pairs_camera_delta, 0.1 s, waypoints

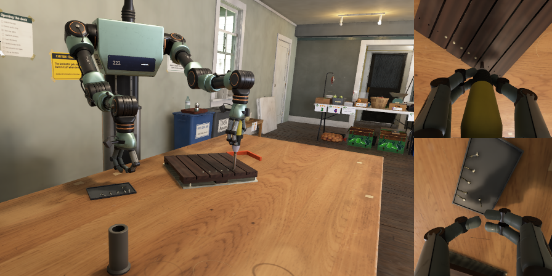R -288 121 1034, -5 98 21, -83 -16 54, 5, tips 0 -12 129, 12 10 130, -12 10 130. L 114 11 1143, -7 97 23, 57 -15 81, 23, tips 0 20 145, 12 -18 146, -12 -21 146. Base. Camera 1168, 5 -98 -21

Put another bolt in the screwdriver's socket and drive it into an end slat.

R: position x=+1 y=+1 z=+0 rotation rx=+0.1 ry=-0.4 rz=+0.0 grip=+1 thumb thumb_x=+0 thumb_y=+0 thumb_z=+0 index index_x=+0 index_y=+0 index_z=+0 middle middle_x=+0 middle_y=+0 middle_z=+0 | L: position x=-1 y=+9 z=+3 rotation rx=-0.1 ry=+0.0 rz=+0.2 grip=-14 thumb thumb_x=+0 thumb_y=-23 thumb_z=-10 index index_x=+0 index_y=+16 index_z=-6 middle middle_x=+0 middle_y=+16 middle_z=-5 | base forward=+0 left=+1 turn_left=+0.0
